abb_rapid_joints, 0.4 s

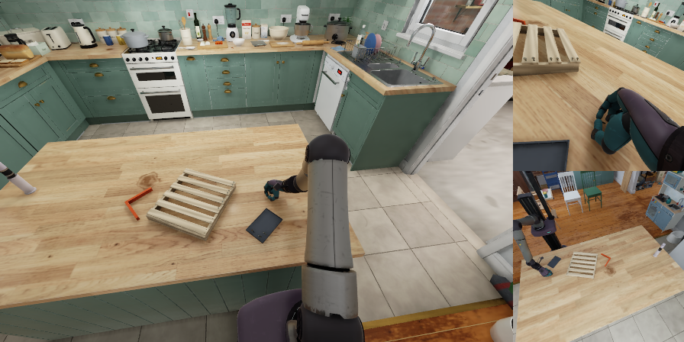R joints 14 63 0 87 -96 -37 79, 618 9 11, -10 36 -93, 94 34 3, 0, tips 18 37 106, 19 53 108, 7 44 69, -10 40 62, -21 40 56. Torso joints 680. Base. Camera 24 143 808, 70 -9 -71, -13 -99 0
MoveAbsJ [13.5,62.6,-0.4,86.8,-95.6,-37.0,79.3], vmax, fine, tool0;
g_MoveTo 0.0;
Set_thumb [17.6,37.4,105.9];
Set_index [18.9,52.9,107.9];
Set_middle [6.5,43.7,69.3];
Set_ring [-10.3,40.4,61.9];
Set_little [-21.3,40.0,56.1];
Set_torso [680.0];
Set_base [0.0,0.0,0.0];

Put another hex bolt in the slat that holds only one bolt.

MoveAbsJ [13.8,60.4,2.6,91.7,-86.7,-32.3,75.3], vmax, fine, tool0;
g_MoveTo 0.4;
Set_thumb [17.6,38.7,105.5];
Set_index [19.0,51.6,107.1];
Set_middle [6.4,43.6,70.1];
Set_ring [-10.5,40.5,61.6];
Set_little [-20.9,40.0,56.1];
